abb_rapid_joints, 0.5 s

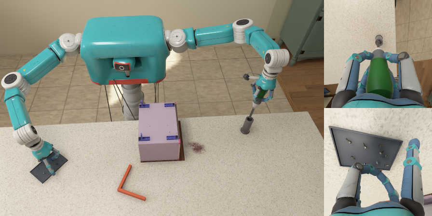R joints 62 60 -58 78 90 -81 -80, 537 -345 45, 0 17 -99, -30 94 16, 0, tips 0 -5 110, 84 0 118, 0 6 111, -77 0 121. L joints 66 102 -53 79 -75 100 -147, 392 614 266, 1 -2 -100, -82 -58 0, 30, tips 0 24 122, 22 0 123, 0 -19 122, -22 0 123. Torso joints 369. Base. Camera 1139 148 1088, -65 2 -76, 5 100 -1
T_ROB_R: MoveAbsJ [61.6,59.8,-57.7,77.9,89.6,-81.4,-79.7], vmax, fine, tool0;
T_ROB_R: g_MoveTo 0.0;
T_ROB_R: Set_thumb [0.0,-5.1,110.4];
T_ROB_R: Set_index [83.6,0.0,118.5];
T_ROB_R: Set_middle [0.0,5.5,110.5];
T_ROB_R: Set_ring [-77.1,0.0,121.1];
T_ROB_L: MoveAbsJ [66.1,102.2,-53.3,79.1,-75.4,99.9,-147.5], vmax, fine, tool0;
T_ROB_L: g_MoveTo 29.8;
T_ROB_L: Set_thumb [0.0,23.8,122.2];
T_ROB_L: Set_index [21.6,0.0,122.9];
T_ROB_L: Set_middle [0.0,-19.4,122.3];
T_ROB_L: Set_ring [-21.6,0.0,122.5];
Set_torso [369.1];
Set_base [0.0,0.0,0.0];

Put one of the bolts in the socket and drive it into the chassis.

T_ROB_R: MoveAbsJ [61.3,60.6,-54.3,81.8,99.5,-78.6,-50.0], vmax, fine, tool0;
T_ROB_R: g_MoveTo 0.3;
T_ROB_R: Set_thumb [0.0,0.5,106.1];
T_ROB_R: Set_index [84.9,0.0,118.0];
T_ROB_R: Set_middle [0.0,-3.5,103.5];
T_ROB_R: Set_ring [-75.2,0.0,121.9];
T_ROB_L: MoveAbsJ [74.9,101.1,-47.9,86.0,-66.3,107.6,-136.3], vmax, fine, tool0;
T_ROB_L: g_MoveTo 14.8;
T_ROB_L: Set_thumb [0.0,-3.7,105.4];
T_ROB_L: Set_index [-18.4,0.0,93.0];
T_ROB_L: Set_middle [0.0,17.6,93.4];
T_ROB_L: Set_ring [17.4,0.0,93.6];
Set_torso [367.2];
